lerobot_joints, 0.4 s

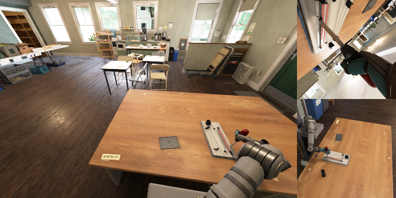R joints 45 60 -23 74 109 86 139, 520 -389 162, 94 -34 -8, 33 94 -10, 0, tips 31 55 85, 16 29 60, 5 28 60. Torso joints 507. Base. Camera 26 169 735, 80 11 -59, 13 -99 0
{"j1.pos": 44.7, "j2.pos": 59.9, "j3.pos": -22.8, "j4.pos": 74.0, "j5.pos": 109.5, "j6.pos": 86.0, "j7.pos": 139.3, "grip.pos": 0, "thumb_x.pos": 30.5, "thumb_y.pos": 55.0, "thumb_z.pos": 85.4, "index_x.pos": 16.2, "index_y.pos": 29.5, "index_z.pos": 60.1, "middle_x.pos": 4.6, "middle_y.pos": 28.4, "middle_z.pos": 59.5, "t1.pos": 507.1, "forward.pos": 0.0, "left.pos": 0.0, "turn_left.pos": 0.0}

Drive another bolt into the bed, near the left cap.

{"j1.pos": 43.9, "j2.pos": 60.3, "j3.pos": -23.2, "j4.pos": 74.8, "j5.pos": 110.2, "j6.pos": 86.0, "j7.pos": 138.6, "grip.pos": 0, "thumb_x.pos": 27.5, "thumb_y.pos": 64.0, "thumb_z.pos": 80.4, "index_x.pos": 16.6, "index_y.pos": 36.5, "index_z.pos": 43.1, "middle_x.pos": 4.2, "middle_y.pos": 38.6, "middle_z.pos": 44.8, "t1.pos": 506.4, "forward.pos": 0.0, "left.pos": 0.2, "turn_left.pos": 0.0}
